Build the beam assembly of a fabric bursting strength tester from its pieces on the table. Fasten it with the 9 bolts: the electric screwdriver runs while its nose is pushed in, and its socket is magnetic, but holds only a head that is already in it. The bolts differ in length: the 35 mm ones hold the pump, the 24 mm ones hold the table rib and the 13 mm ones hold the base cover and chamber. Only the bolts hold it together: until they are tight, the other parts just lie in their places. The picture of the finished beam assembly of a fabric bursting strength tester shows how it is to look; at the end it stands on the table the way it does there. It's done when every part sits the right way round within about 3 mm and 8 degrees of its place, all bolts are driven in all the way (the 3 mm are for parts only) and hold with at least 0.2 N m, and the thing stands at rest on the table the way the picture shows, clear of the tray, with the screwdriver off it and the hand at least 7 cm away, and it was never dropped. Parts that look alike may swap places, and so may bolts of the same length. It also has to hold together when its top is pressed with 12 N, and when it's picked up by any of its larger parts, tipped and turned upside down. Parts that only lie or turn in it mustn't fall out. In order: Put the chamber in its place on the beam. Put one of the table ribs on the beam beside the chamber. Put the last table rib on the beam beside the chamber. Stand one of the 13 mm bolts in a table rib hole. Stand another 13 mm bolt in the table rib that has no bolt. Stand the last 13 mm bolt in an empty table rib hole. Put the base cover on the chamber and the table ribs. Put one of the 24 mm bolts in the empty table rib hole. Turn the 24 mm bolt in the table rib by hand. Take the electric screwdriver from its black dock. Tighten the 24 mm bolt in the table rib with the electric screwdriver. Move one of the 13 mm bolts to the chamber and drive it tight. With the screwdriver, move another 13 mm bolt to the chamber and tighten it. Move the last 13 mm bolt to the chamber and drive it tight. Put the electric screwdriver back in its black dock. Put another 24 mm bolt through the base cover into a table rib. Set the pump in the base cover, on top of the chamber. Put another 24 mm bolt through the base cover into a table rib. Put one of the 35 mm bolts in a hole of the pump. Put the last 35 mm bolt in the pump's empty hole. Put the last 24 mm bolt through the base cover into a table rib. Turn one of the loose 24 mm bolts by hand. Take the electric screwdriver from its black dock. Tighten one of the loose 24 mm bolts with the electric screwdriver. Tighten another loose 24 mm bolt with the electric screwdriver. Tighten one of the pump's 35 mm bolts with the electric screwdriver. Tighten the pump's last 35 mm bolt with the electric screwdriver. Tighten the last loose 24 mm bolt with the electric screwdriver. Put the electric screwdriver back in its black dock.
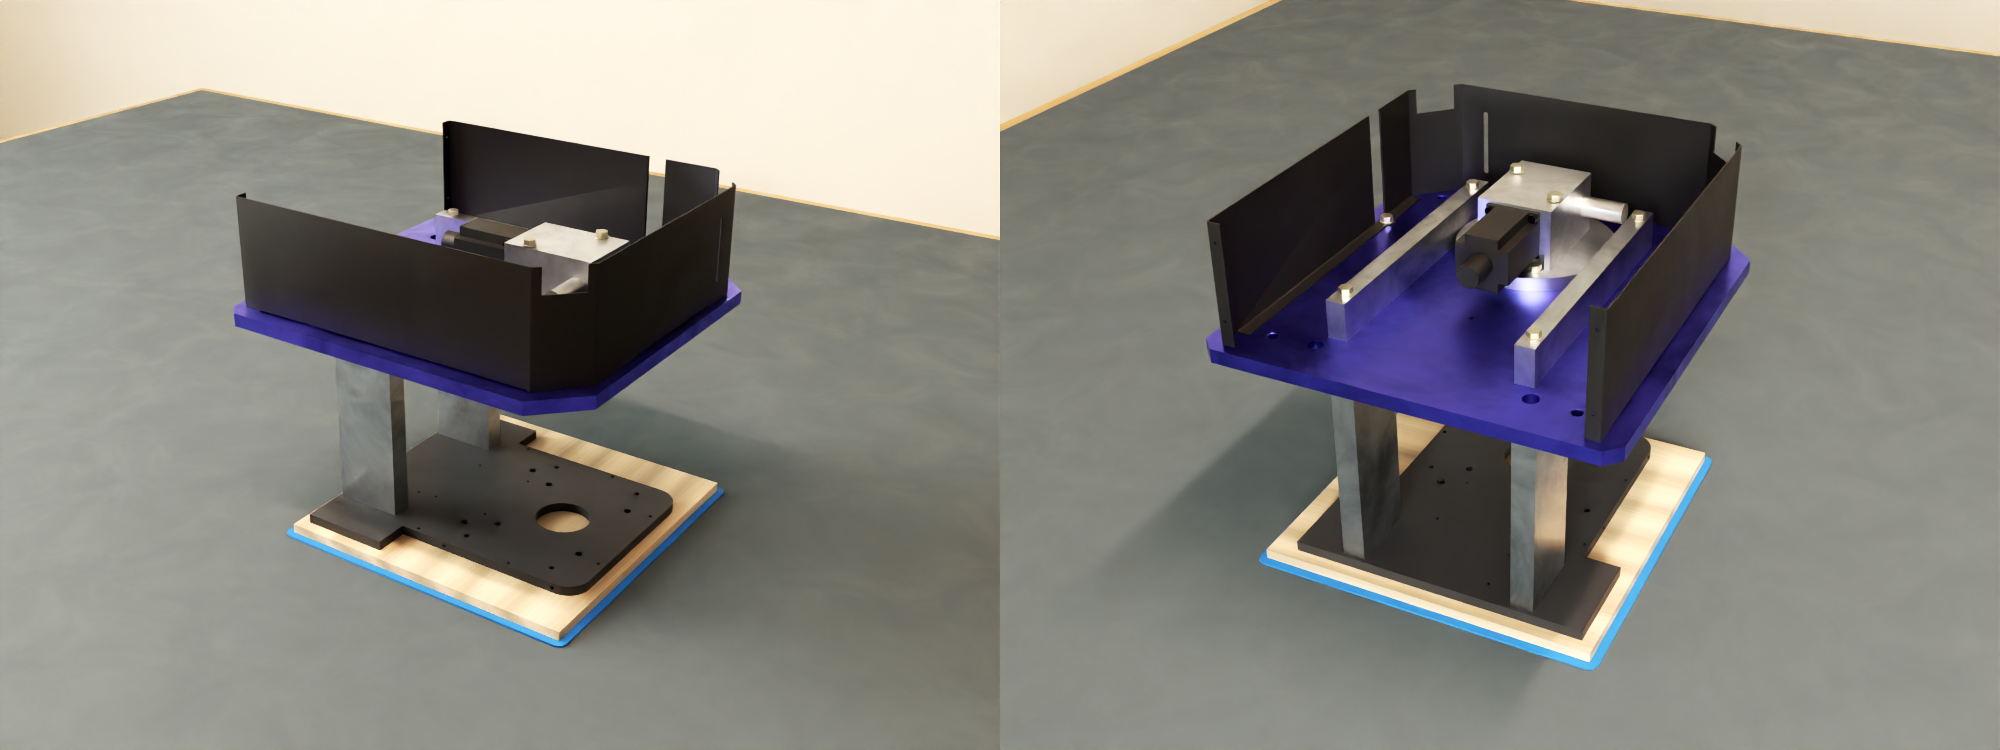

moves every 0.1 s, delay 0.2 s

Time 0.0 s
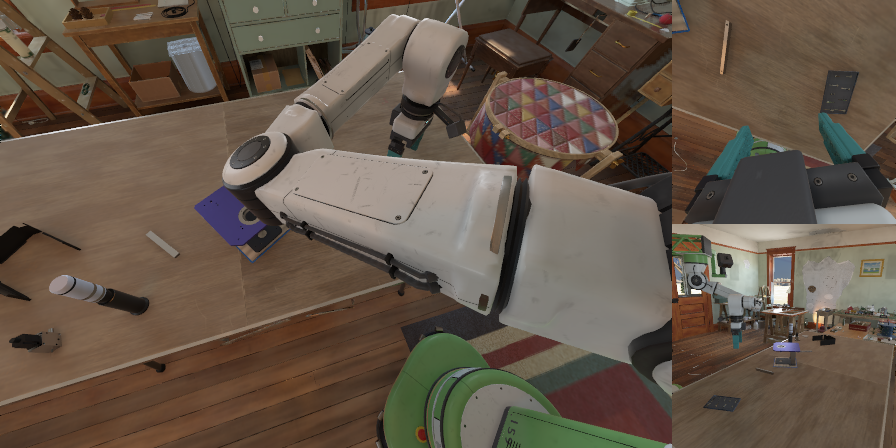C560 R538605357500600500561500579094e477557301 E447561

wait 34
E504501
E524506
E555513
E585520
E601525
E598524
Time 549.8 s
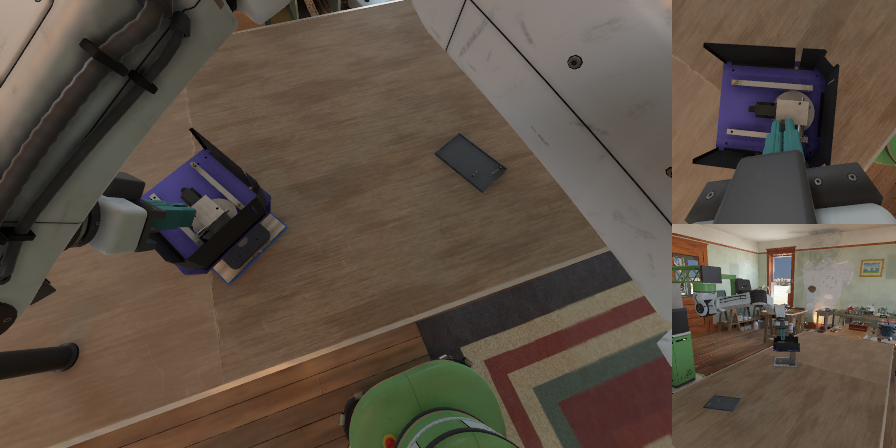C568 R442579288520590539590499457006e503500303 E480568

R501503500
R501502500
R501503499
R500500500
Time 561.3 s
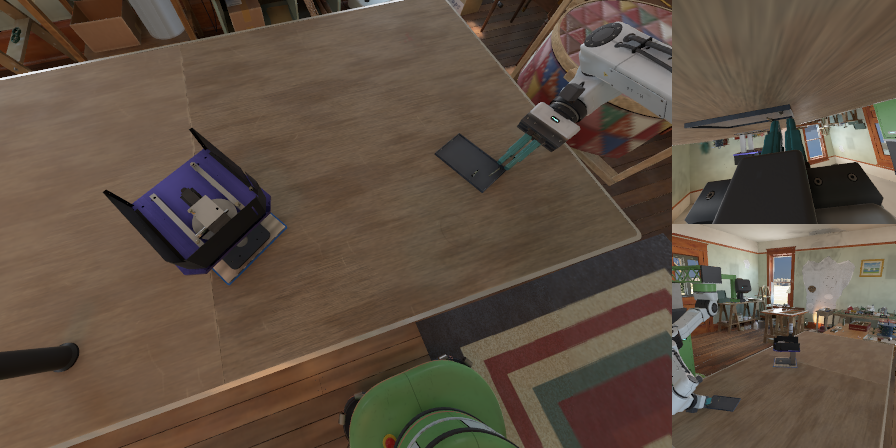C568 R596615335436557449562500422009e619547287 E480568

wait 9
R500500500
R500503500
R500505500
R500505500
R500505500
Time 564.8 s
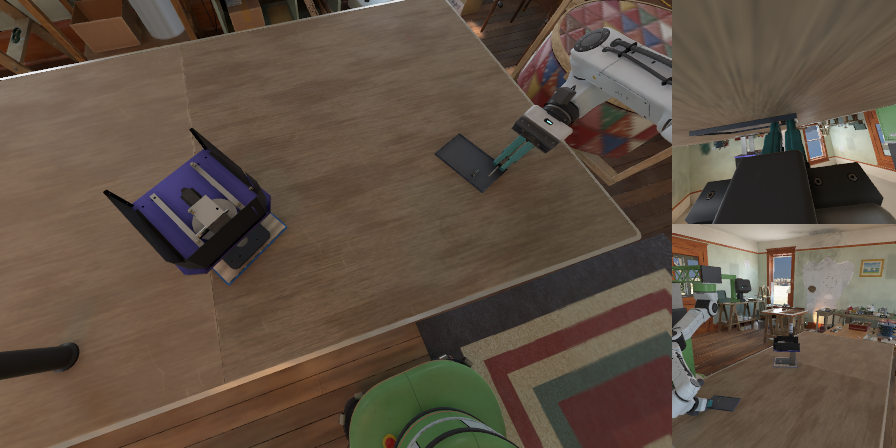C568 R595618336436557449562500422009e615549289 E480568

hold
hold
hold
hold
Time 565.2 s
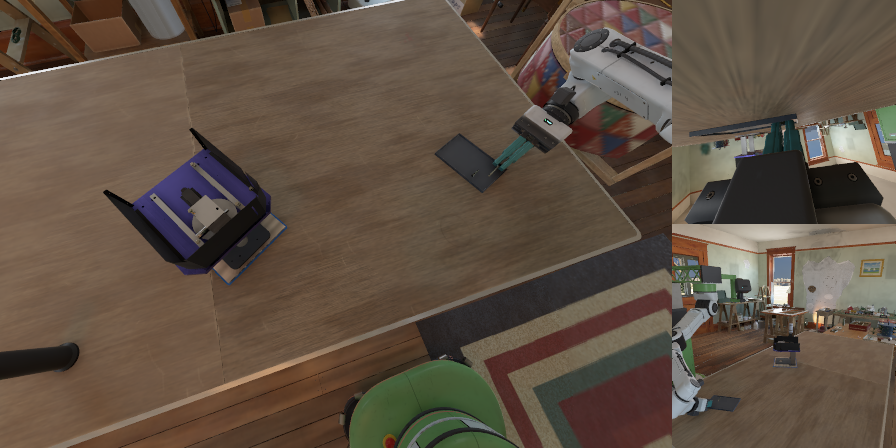C568 R595618336436557449562500422006e615549289 E480568

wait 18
R500499500
R500496500
R501491500
R501485500
R500484500
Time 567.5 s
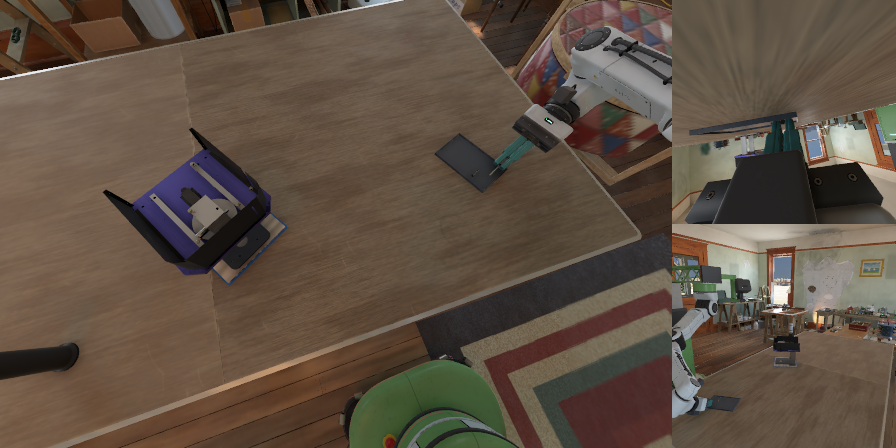C568 R595615336436557449562500422006e616548289 E480568

R499488500
R500493500
hold
hold
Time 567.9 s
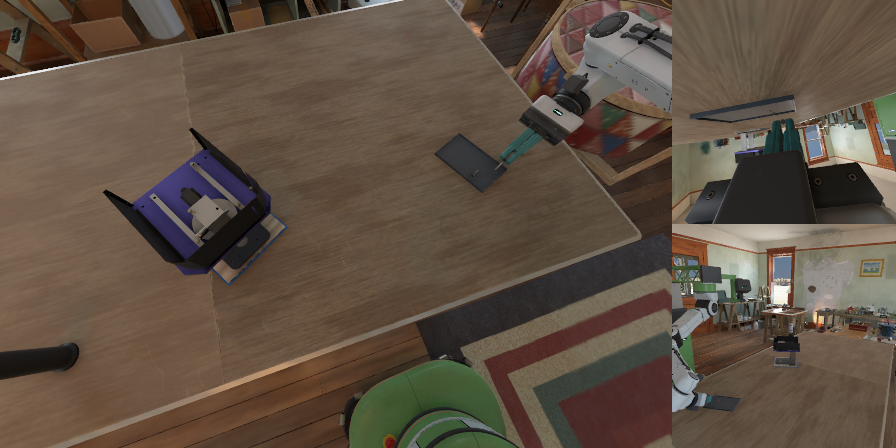C568 R595611336436557449562500422006e619546287 E480568

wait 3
B498505500
B495514499
B492523497
B488532496
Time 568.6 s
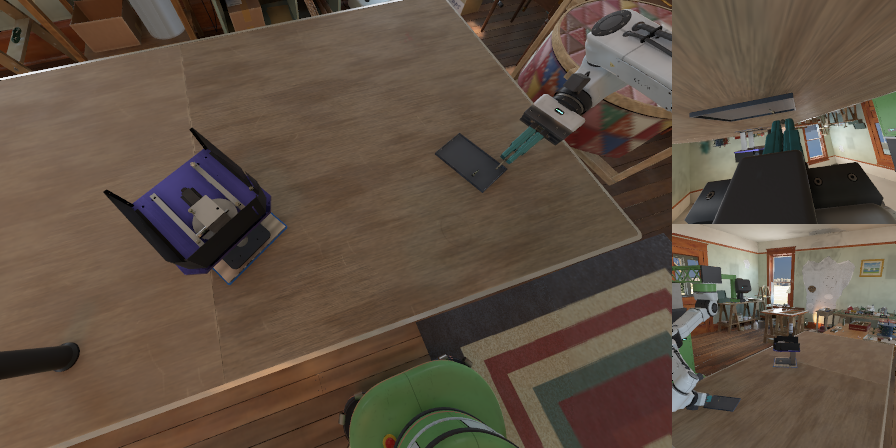C568 R595611336436557449562500422006e618546286 E480568

B486540496
R499499499 B484545496
B482549495
B482551495
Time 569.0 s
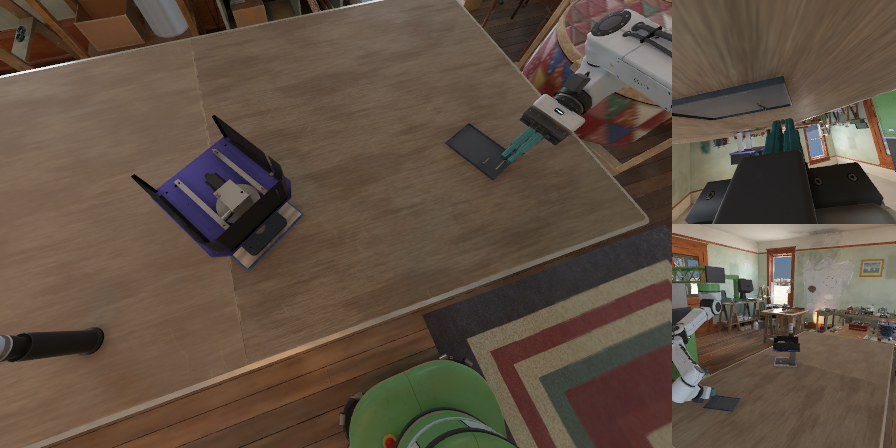C568 R595611336436557449562500422006e617546285 E480568

B482550495
B483546495
B485541496
B488535497
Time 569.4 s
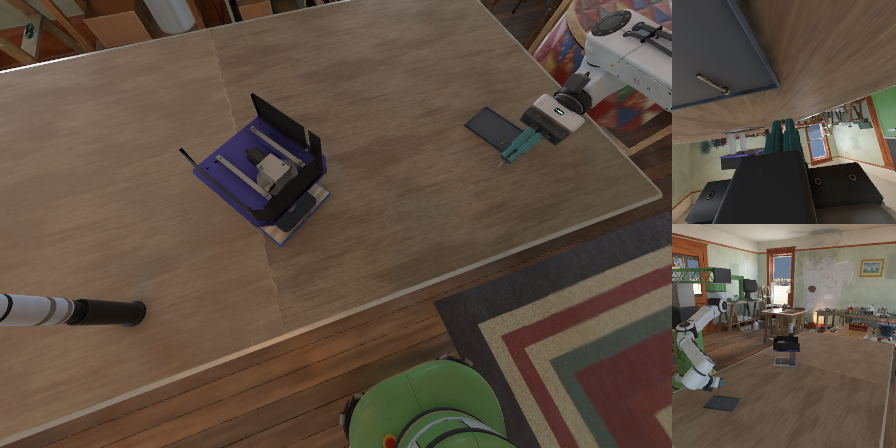C568 R595611336436557449562500422006e617546285 E480568

B491526497
B494515498
hold
hold
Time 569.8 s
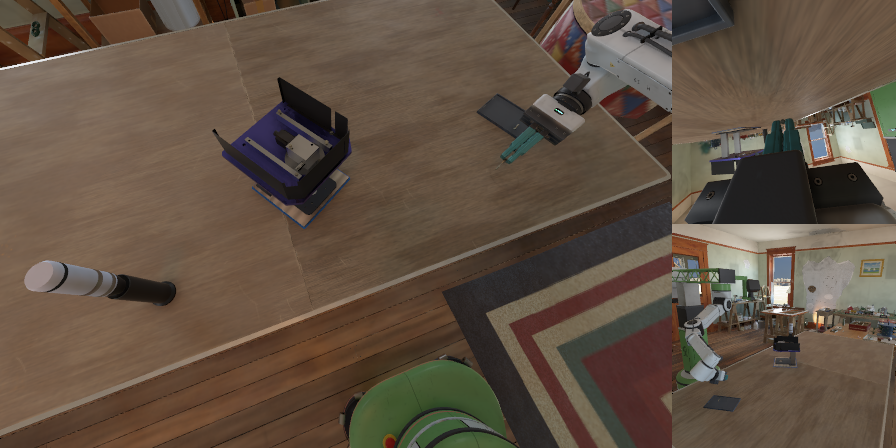C568 R595611336436557449562500422006e619546287 E480568

hold
hold
hold
hold
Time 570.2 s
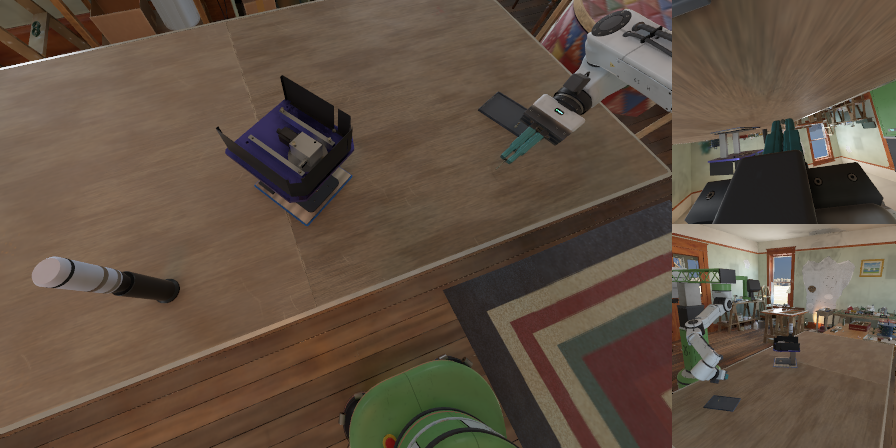C568 R595611336436557449562500422006e619546287 E480568

hold
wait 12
R499495500
R497489500501499501500
R490480500505496503500
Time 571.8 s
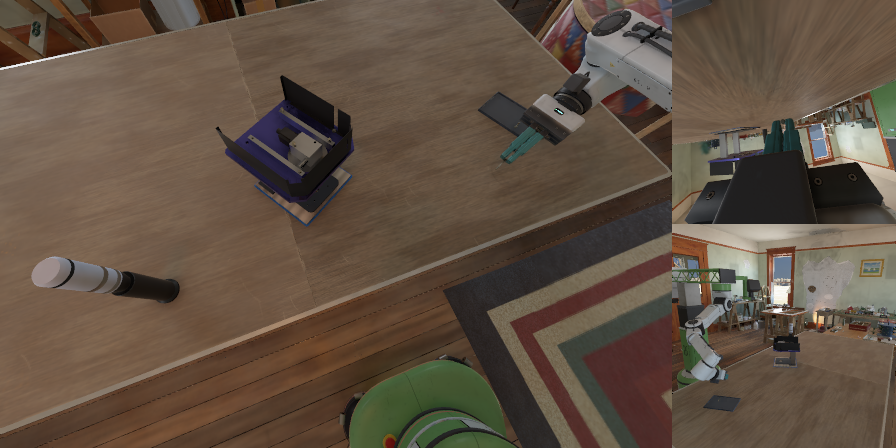C568 R595611336436557449562500422006e619546287 E480568

R481473500509492505500
R472469498516486509500
R465469496523480513500e513493487
R459471497527476516500
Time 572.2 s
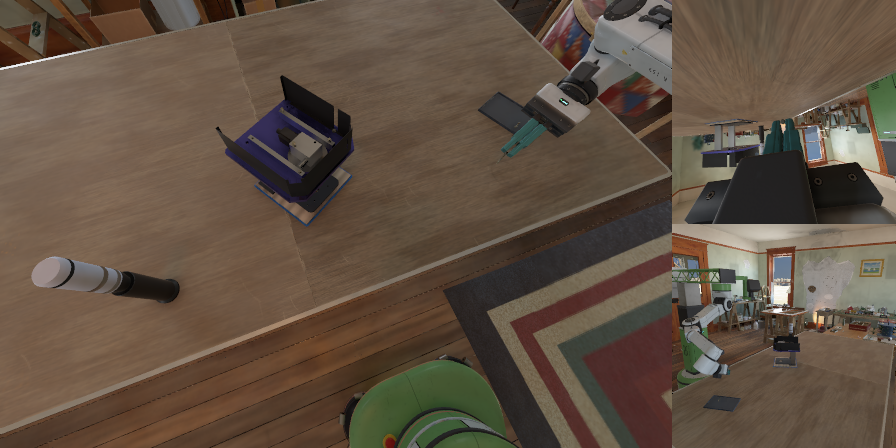C568 R589602336437559449569511428006e624542283 E480568

R454473498528473517500
R451475498528471517500
R450475497528471517500e495504505
R450477496528471516500
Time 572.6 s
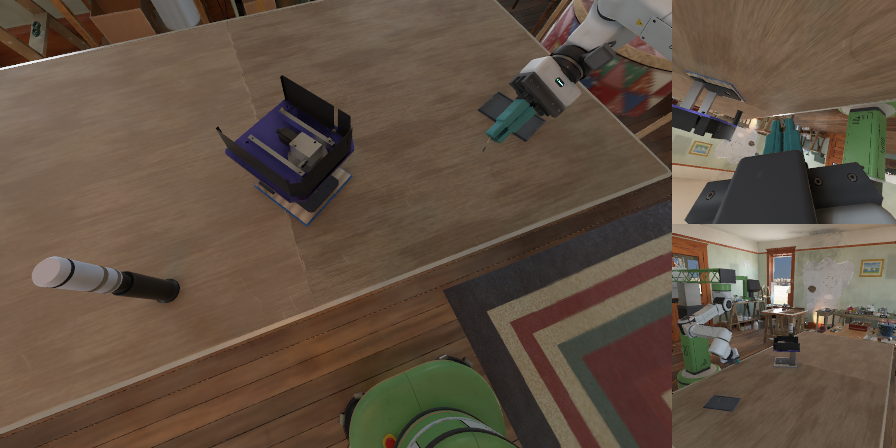C568 R571589335442565451581550470006e625543281 E480568

R450480494527470516500
R451481494526469516500
R452480495525468515500e482504518
R451480494525467514500
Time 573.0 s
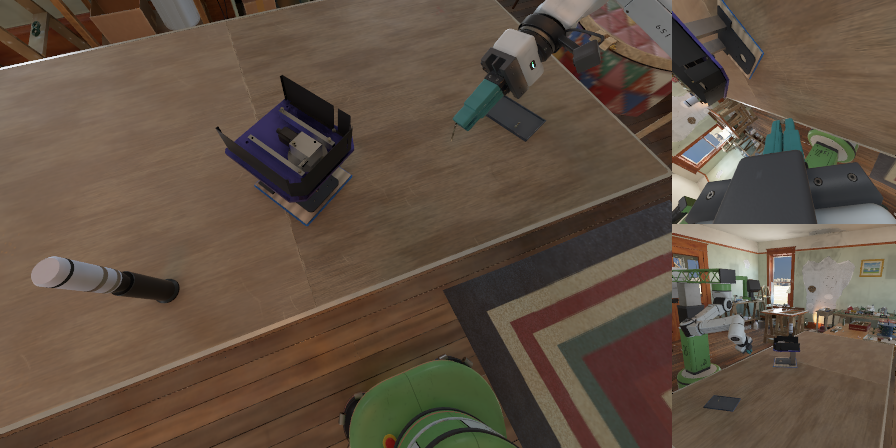C568 R549580333447572455566568530006e621546285 E480568

R450481494525467514500
R450481493524466514500e475501523
R452481492523466514500
R453484493522465513500
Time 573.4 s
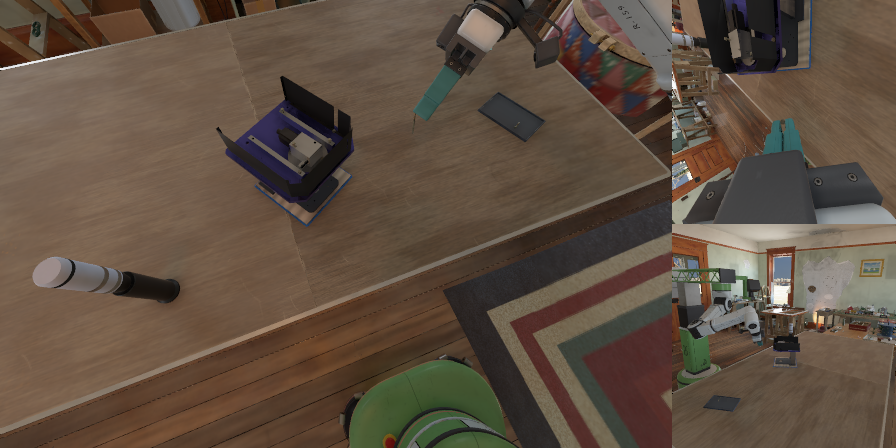C568 R528572330453577458525558578006e611547295 E480568

R453487494521465513500e467497524
R453492494520466512500
R454495493518468511500
R460504494513476508500
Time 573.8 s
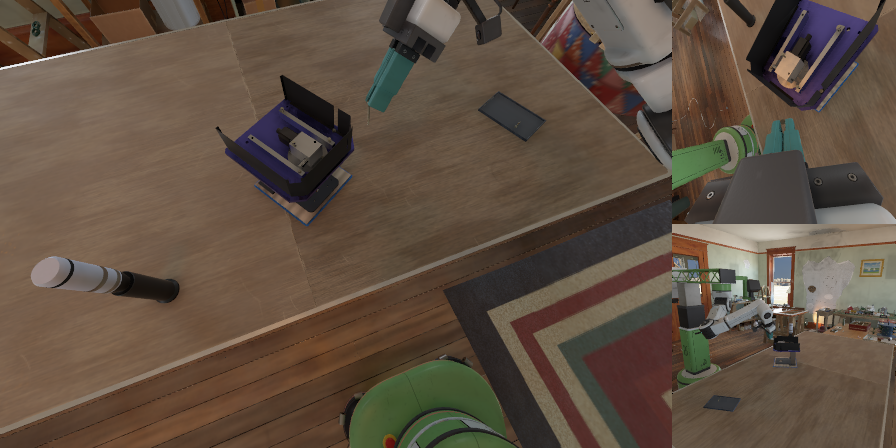C568 R508565327459582461470529591006e596545305 E480568

R469514496508486505500
R481518497504494503500e488508502
R491515498502498501500
R497510499
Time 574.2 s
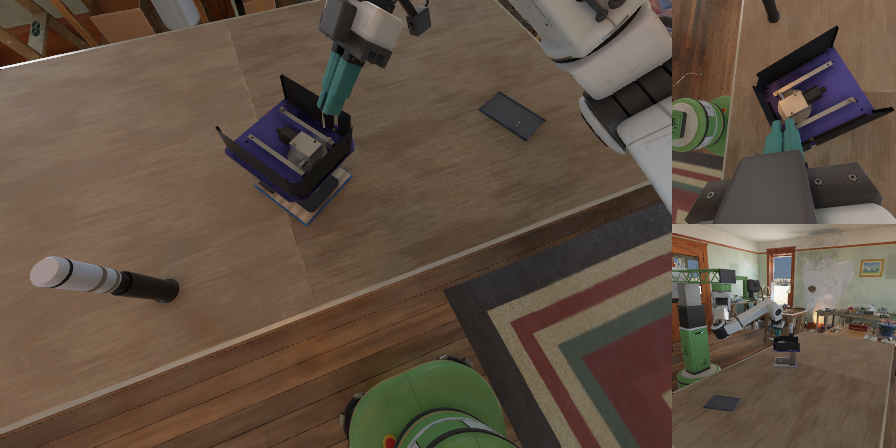C568 R492568325462585463441509580006e586548309 E480568

R498506500
R499503500
hold
hold
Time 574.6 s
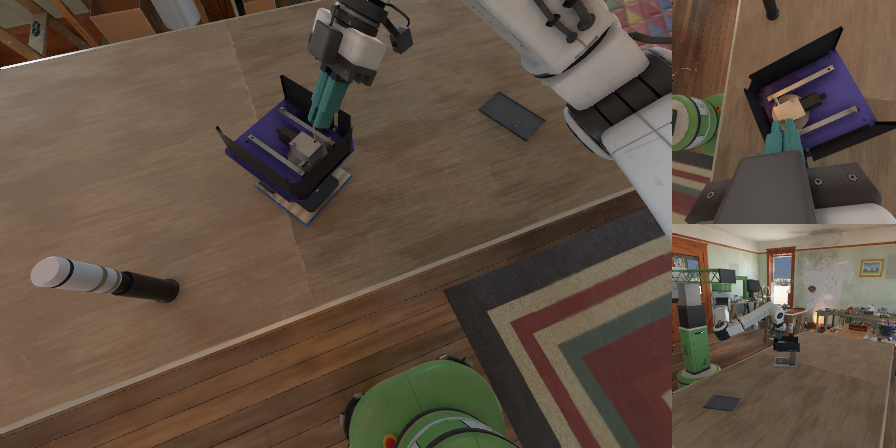C568 R491572325462585463441508580006e585549309 E480568

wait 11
R500500499
R500501499
R500502499
R500502499
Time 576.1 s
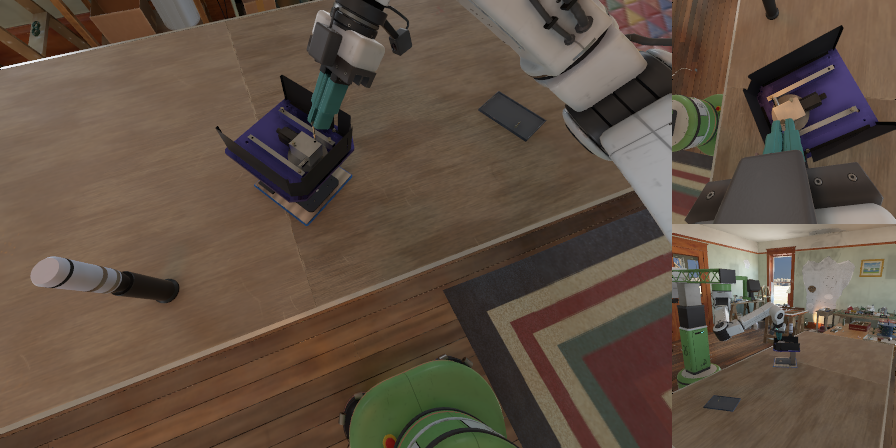C568 R491573324462585463441508580006e585550309 E480568

R500502500
R500503500
R500504500
R500504500
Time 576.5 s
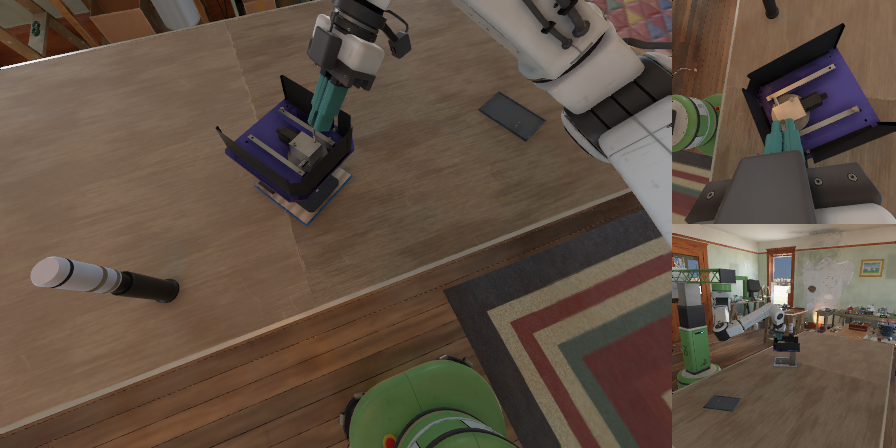C568 R490574324462585463441508580006e585550309 E480568

R500504500
R500505500
R500505500
R500505500
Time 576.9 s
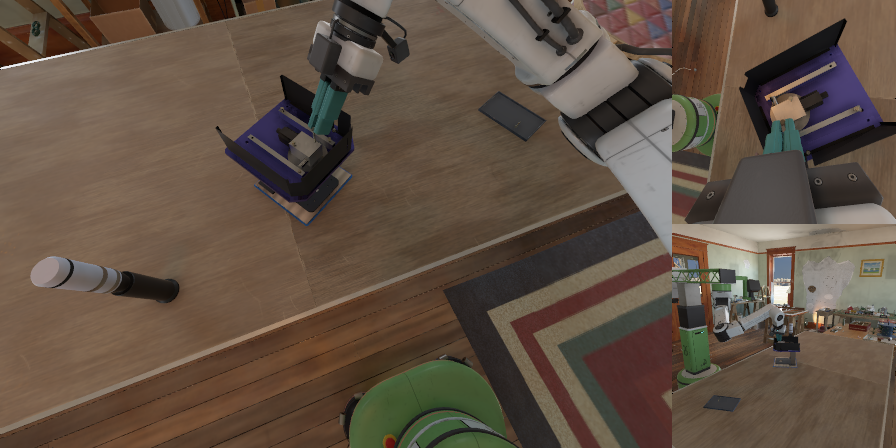C568 R490576324462585463441508580006e585552308 E480568

R501505499
R501505499
R500505499
R499505499
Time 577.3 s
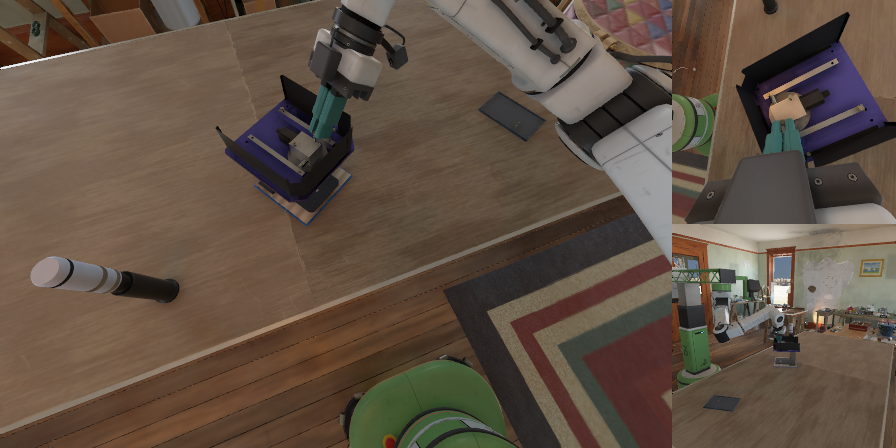C568 R491578324462585463441508580006e585553307 E480568

R500504499
R500503499
R500503499
R501503499
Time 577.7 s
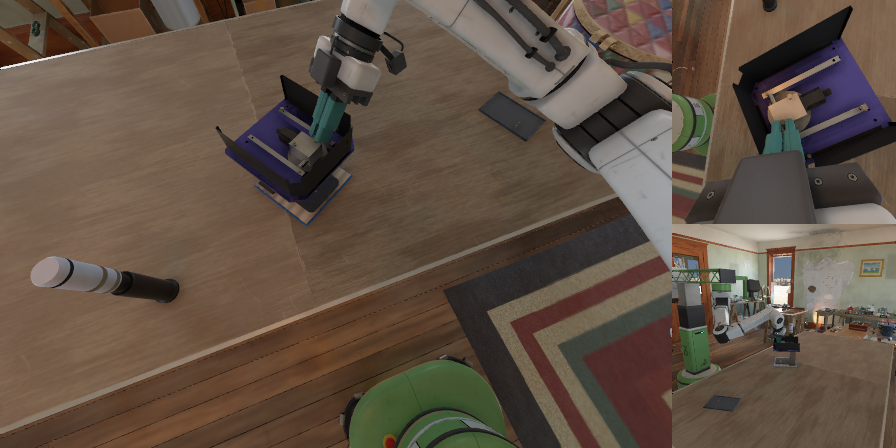C568 R490580324462585464441508580006e585554307 E480568

R501502499
hold
R500500499
hold
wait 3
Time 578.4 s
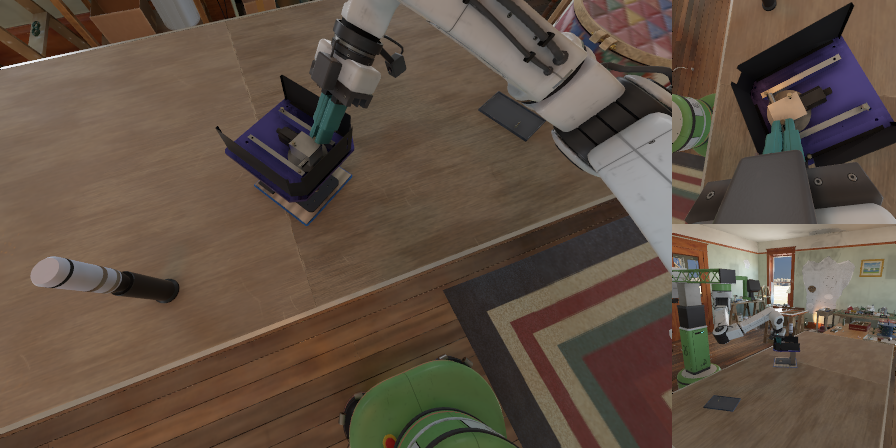C568 R491581324462585464441508580006e585555306 E480568

hold
R501500499500500500515
R501500499499500500505
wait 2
R500499499
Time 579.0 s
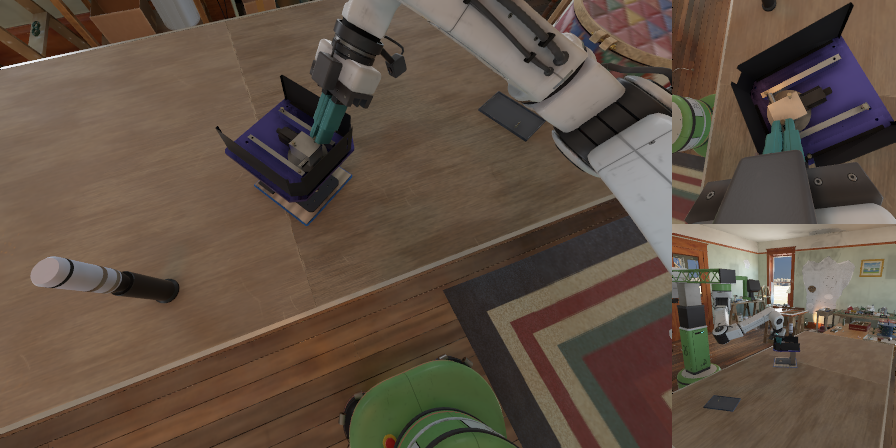C568 R491581324462585463441508580013e586555306 E480568

hold
hold
hold
hold
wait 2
